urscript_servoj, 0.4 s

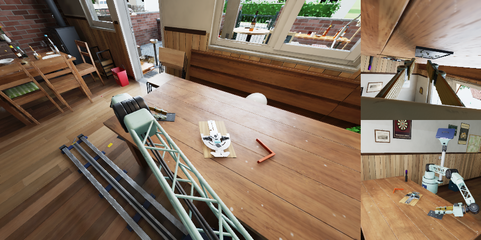R joints -70 79 42 -52 109 -46, 564 739 804, 50 -80 -34, 85 53 0, 43. Torso joints 12. Base. Head 32 45. Camera 49 253 1444, 60 38 -71, 54 -84 0
servoj([-1.2237, 1.3776, 0.7336, -0.9034, 1.8993, -0.7966])
rq_move(192)
set_torso([0.012])
set_base([0.000, 0.000, 0.0000])
set_head([0.5660, 0.7846])

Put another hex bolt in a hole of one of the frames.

servoj([-1.2356, 1.3676, 0.8114, -0.9525, 1.8510, -0.7768])
rq_move(237)
set_base([0.000, 0.000, 0.0005])
set_head([0.5646, 0.7846])
